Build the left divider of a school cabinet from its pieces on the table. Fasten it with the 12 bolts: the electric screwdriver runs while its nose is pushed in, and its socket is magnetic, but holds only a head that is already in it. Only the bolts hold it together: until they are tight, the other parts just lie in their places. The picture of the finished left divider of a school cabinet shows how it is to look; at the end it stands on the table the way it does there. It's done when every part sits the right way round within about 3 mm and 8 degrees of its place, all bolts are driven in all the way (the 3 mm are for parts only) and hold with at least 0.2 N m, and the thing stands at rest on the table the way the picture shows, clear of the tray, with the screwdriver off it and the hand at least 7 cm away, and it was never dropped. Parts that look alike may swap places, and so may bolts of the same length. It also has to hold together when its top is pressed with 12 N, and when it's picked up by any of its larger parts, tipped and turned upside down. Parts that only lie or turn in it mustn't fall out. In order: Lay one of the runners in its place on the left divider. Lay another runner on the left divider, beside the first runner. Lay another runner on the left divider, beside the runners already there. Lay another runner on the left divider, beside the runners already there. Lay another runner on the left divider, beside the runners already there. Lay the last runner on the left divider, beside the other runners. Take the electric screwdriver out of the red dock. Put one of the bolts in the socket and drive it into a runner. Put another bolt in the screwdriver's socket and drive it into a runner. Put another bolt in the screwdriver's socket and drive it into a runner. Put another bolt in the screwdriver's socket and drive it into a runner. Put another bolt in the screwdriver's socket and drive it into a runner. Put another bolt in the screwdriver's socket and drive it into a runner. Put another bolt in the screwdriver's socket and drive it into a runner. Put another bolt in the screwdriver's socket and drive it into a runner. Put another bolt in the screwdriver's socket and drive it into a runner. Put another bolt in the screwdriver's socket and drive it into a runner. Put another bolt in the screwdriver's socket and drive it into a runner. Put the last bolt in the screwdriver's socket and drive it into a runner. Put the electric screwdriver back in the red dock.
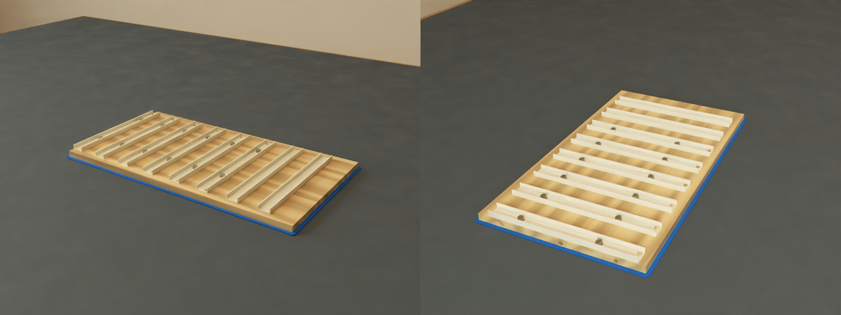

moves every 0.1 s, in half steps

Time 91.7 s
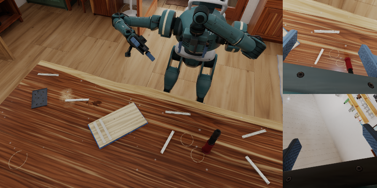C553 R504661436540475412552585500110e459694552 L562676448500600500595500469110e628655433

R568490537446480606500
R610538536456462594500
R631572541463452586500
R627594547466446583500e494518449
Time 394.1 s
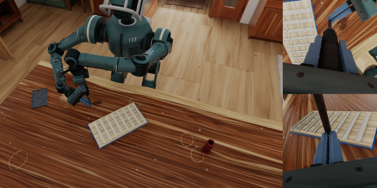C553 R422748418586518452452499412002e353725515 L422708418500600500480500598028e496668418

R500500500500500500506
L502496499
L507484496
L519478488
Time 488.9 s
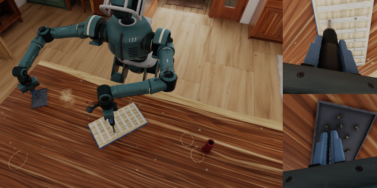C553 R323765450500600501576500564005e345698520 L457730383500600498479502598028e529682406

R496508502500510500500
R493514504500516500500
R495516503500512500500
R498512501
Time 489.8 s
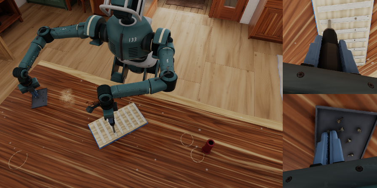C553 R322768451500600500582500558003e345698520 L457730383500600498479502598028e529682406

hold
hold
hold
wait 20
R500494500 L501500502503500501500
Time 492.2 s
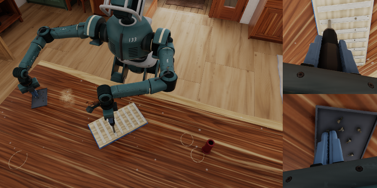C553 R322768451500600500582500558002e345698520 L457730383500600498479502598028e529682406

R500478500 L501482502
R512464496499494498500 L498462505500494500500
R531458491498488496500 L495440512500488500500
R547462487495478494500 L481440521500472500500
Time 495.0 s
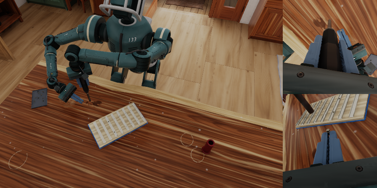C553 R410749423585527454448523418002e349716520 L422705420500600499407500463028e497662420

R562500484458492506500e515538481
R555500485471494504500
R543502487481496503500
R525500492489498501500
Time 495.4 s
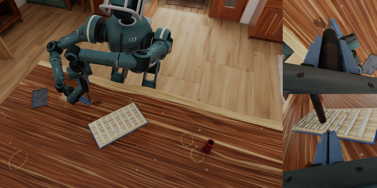C553 R422749420586518453452501412002e352723515 L422705420500600499407500463028e497662420

R509500495
R502500499
hold
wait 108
L502500499
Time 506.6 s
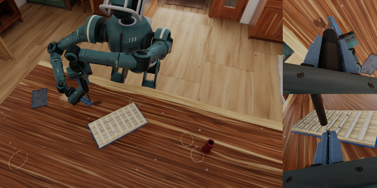C553 R423749419586517453452500412002e353724515 L422705420500600499407500463028e497662420

L503504496
L504508495
L505508497
L504508498
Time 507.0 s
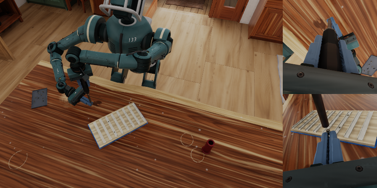C553 R423749419586517453452500412002e353724515 L423706419500600499407500463028e498663419

L500508500
L498506501
L500504500
L500502500
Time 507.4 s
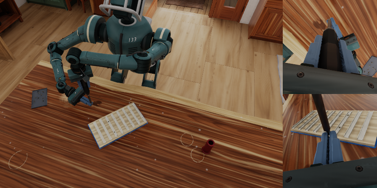C553 R423749419586517453452500412002e353724515 L423708419500600499407500463028e498664418

hold
hold
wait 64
L502500499
L504500498
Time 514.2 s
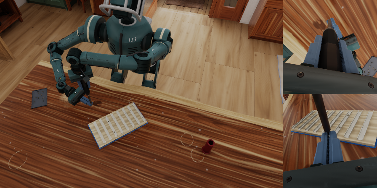C553 R423749419586517453452500412002e353724515 L423708419500600499407500463028e498664418

L504498495
R500498500
hold
L498498501500506500500
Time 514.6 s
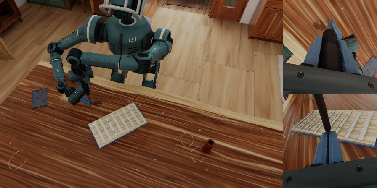C553 R423749419586517453452500412002e353724515 L424708418500600500407500463028e499664418

L496500502500524500500
L498500501500544500500
L498500501500564500500
L500500500500576500500
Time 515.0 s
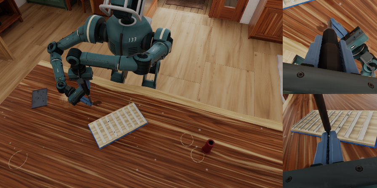C553 R423749419586518453452500412002e353724515 L423708418500600499400500501028e498665418

L499502498500582500500
L497502499500586500500
L496500502500586500500
L497500504498588501500
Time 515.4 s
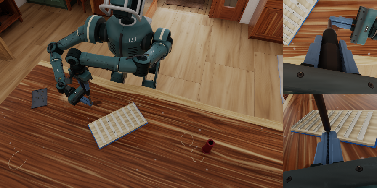C553 R423749419586518453452500412002e353724515 L423708419500600500421500561028e497667418

L498500501500588500500
L500500500500586500500
L498500501500580500500
L499500503500564500500
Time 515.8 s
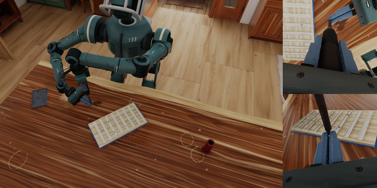C553 R423749419586518453452500412002e353724515 L422708419500600500471500596028e496669417

L501500502500534500500
hold
hold
hold
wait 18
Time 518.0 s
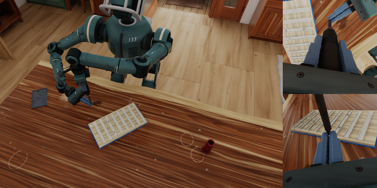C553 R423749419586518453452500412002e353724515 L423708419499600500479500598028e496669417

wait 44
L499500503
L498502505
L498502505
L500500504500500500500
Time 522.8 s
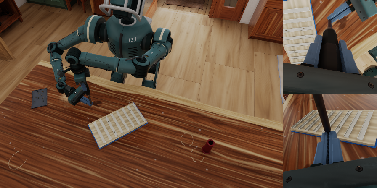C553 R423749419586518453452500412002e353724515 L422709420500600499479501598028e496669417

L499500503
L500500500500494500500
L499500498502476499500
L501500497502458499500
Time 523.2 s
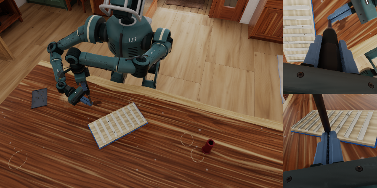C553 R423749419586518453452500412002e353724515 L422709420500600499471501596028e496669418

L504502498500440500500
L504500500500426500500
L504500498500418500500
L504500498500414500500
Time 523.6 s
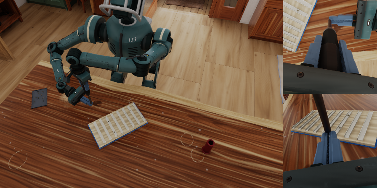C553 R423749419586517453452500412002e353724515 L423709419500600499422500562028e497668418

L504500500502412499500
L504498500502412499500
L503498501502412499500
L503498501502414499500
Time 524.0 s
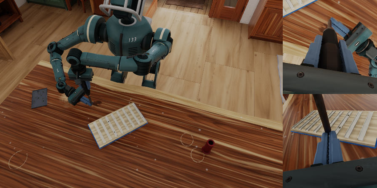C553 R423749419587517453452500412001e353724515 L423709419500600499400500500028e498666418

L502498504502420499500
L502498504500434500500
L499498503502464499500
hold
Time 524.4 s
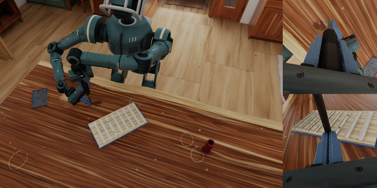C553 R423748419587517453452499412001e353724515 L423709419500600499407500462028e498664418

hold
hold
hold
hold
hold
L501498502
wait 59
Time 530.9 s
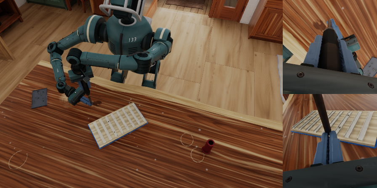C553 R423748419587517453452500412002e353724515 L423709419500600499407500463028e498664418

R500502500500500500514
R500502500500500500506
L502492499500498500500
L505478497
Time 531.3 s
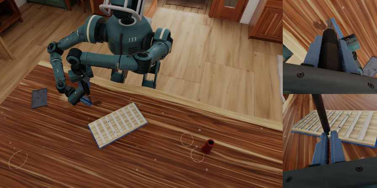C553 R423749419587517453452500412005e353724515 L423709419500600499407500462028e498664418

L514474493499504498500
L530488484499516498500
L542504481500534500500
L544514480501554502500
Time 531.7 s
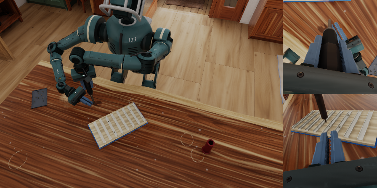C553 R423749419587517453452500412005e353724515 L429706416500600499403500475028e504663416

L538518483502570499500
L537518485502578499500
L539520484500580500500
L541520483500582500500
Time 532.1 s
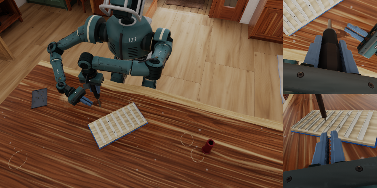C553 R423749419587517453452500412005e353724515 L438711413500600499405500531028e512668411

L539520484500582500500
L539520484502584499500
L539520484502582499500
L539518484500578500500
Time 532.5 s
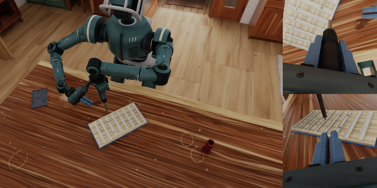C553 R423749419587517453452500412005e353724515 L447716409500600500441500581028e521673408

L538520483500568500500
L537522485500550500500
L532522488500532500500
L521522494500516500500
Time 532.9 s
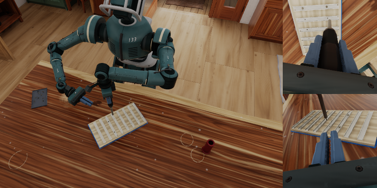C553 R423749419587517453452500412005e353724515 L455721406500600499477501597028e529678407

L510518497
L504508498
hold
hold
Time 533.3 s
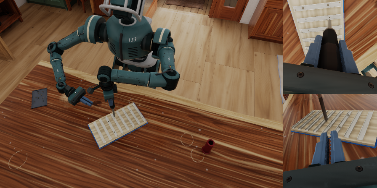C553 R423749419587517453452500412005e353724515 L456723406500600500479500598028e531679407

hold
hold
hold
hold
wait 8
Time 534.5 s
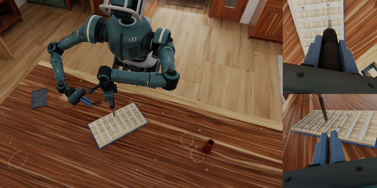C553 R423749419587517453452500412005e353724515 L456723406500600500479500598028e531679407

hold
hold
hold
hold
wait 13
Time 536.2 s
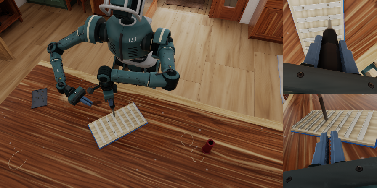C553 R423749419587517453452500412005e353724515 L456723406500600500479500598028e531679407

hold
hold
hold
hold
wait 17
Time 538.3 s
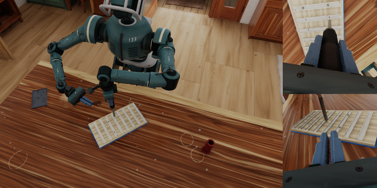C553 R423749419587517453452500412005e353724515 L456723406500600500479500598028e531679407

hold
L497502499
L495508498
L494514496
L494514496
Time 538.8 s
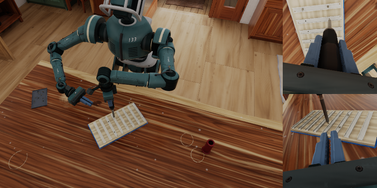C553 R423749419587517453452500412005e353724515 L455725405500600499479501598028e530680407

L496512497
L499508498
L499506498
L500506500
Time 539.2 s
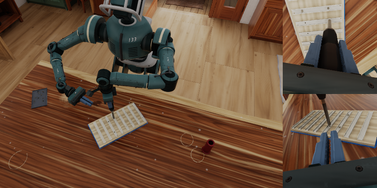C553 R423749419587517453452500412005e353724515 L455727405500600500479500598028e529681406

L500506500
hold
hold
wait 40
L501504502
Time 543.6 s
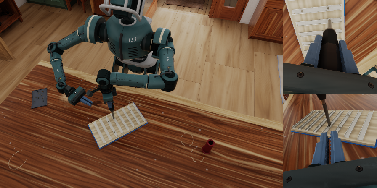C553 R423749419587517453452499412005e353724515 L455728405500600500479500598028e529682406

L503504501
L504504503
L505504502
hold
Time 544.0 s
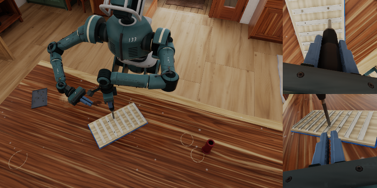C553 R423749419587517453452500412005e353724515 L455728405499600499479501598028e530682406

hold
L502506499
L501504497
L499504498
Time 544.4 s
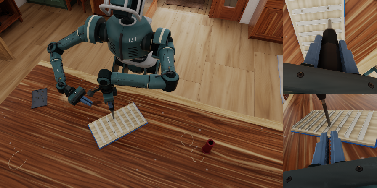C553 R423749419587517453452499412005e353724515 L455728405499600500479500598028e530682406

L497504499
hold
L500506500
hold
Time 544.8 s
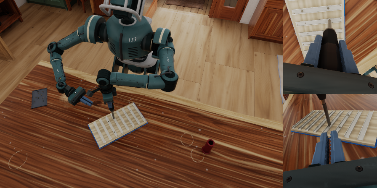C553 R423749419587517453452499412005e353724515 L455728405500600500479500598028e529682406

hold
L500504500
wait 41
L503504501
hold
L505504502
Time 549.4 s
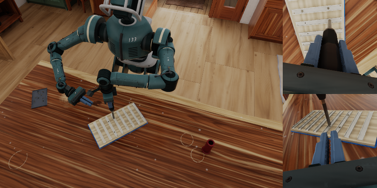C553 R423749419587517453452500412005e353724515 L455728405499600499479501598028e530682406

hold
L505504502
hold
L500504500
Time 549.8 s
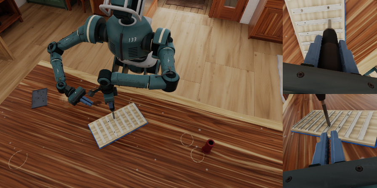C553 R423749419587517453452500412005e353724515 L456728405499600499479500598028e531682406

L498500501
L496498500
L497498499
hold
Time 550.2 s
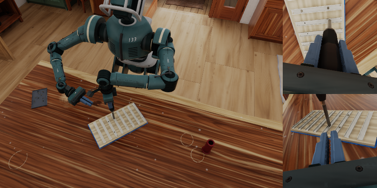C553 R423749419587517453452500412005e353724515 L455729405500600500479500598028e530682406

L502498499
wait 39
L500500500
L501502502
L501506502
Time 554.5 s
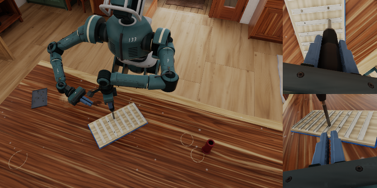C553 R423749419587517453452500412005e353724515 L455729405500600499479501598028e530682406

L501510502
L500514500
L500514500
L500514500
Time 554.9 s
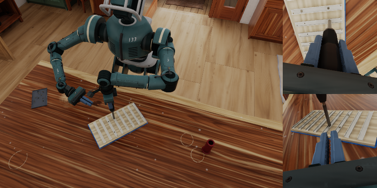C553 R423749419587517453452499412005e353724515 L455729405500600499479501598028e530683406

hold
L503514501
hold
hold
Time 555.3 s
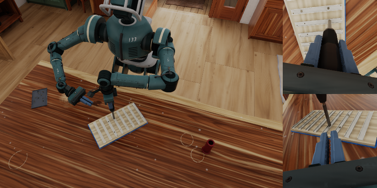C553 R423749419587517453452499412005e353724515 L455730405499600499479501598028e530683406

R499500498500500500504
R489500501500500504500
R474500507498500510500
R454500515494496519500 L503514501
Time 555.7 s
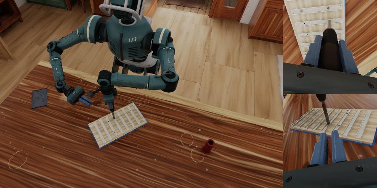C553 R420749420586520453452497412009e352722516 L455730405499600499479501598028e530683406

R432498521491494531500
R414500526491490543500 L503516501
R407502530489486553500
R404506531487480558500 L502516499
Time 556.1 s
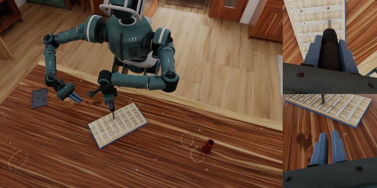C553 R403749426579542456463477410009e348711522 L455730405499600499479501598028e531683406

R400508533489476562500
R394508534491472561500 L502516499
R391506538493468560500
R393508537496466558500
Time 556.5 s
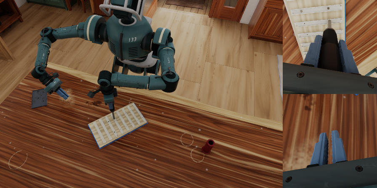C553 R381750433561572466497459409009e346703526 L455730405499600499479501598028e531683406

R394512534499462559503 L502516499
R396516533501460555503
R398518534507458553496
R402520537510456551500
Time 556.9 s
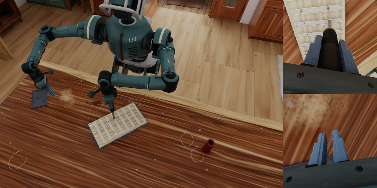C553 R358753441534592481539468414009e346701526 L455730405499600499479500598028e531683406

R400522538511456548500
R398524539512460541500
R401528535513468534500
R413528527512476523500
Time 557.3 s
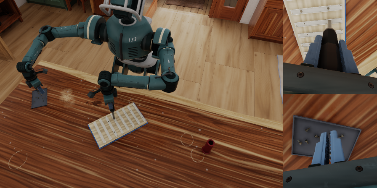C553 R336758450507600495569492428005e346700526 L455730405499600499479500598028e531683406

R428528521507484514500
R451530514504492507500e498498496
R475530508 Le500498500
R490520503501500502500e500502500
